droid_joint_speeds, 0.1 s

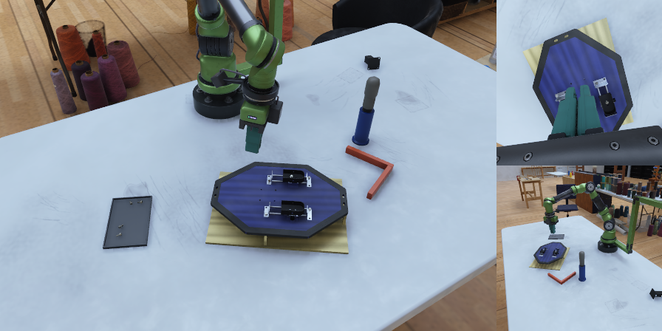R joints 40 27 36 87 -47 89 -72, 420 -124 189, -7 -7 -100, -71 70 0, 6. Camera 1015 -469 768, -64 36 -68, 49 87 -1

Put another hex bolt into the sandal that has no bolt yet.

[-0.22, 0.18, 0.03, -0.07, -0.38, -0.10, -0.68, 1.00]
